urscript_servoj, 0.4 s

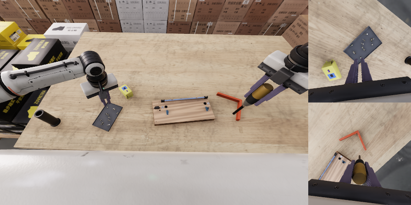R joints 83 76 -82 112 88 -91 92, 400 -380 198, 0 0 -100, -83 -55 0, 34. L joints 66 44 -84 102 64 -90 93, 452 245 70, 5 17 -98, -57 81 11, 11. Torso joints 396. Base. Camera 138 1 589, 52 1 -86, 1 -100 0
servoj([1.4418, 1.3272, -1.4348, 1.9490, 1.5413, -1.5913, 1.6031]) # right
rq_move(187) # right
servoj([1.1514, 0.7722, -1.4606, 1.7799, 1.1098, -1.5722, 1.6239]) # left
rq_move(234) # left
set_torso([0.396])
set_base([0.000, 0.000, 0.0000])

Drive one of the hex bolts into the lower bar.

servoj([1.4430, 1.3273, -1.4334, 1.9498, 1.5424, -1.5935, 1.6037]) # right
rq_move(207) # right
servoj([1.0583, 0.7295, -1.4108, 1.7469, 1.0189, -1.5876, 2.1608]) # left
set_base([0.000, 0.000, 0.0001])
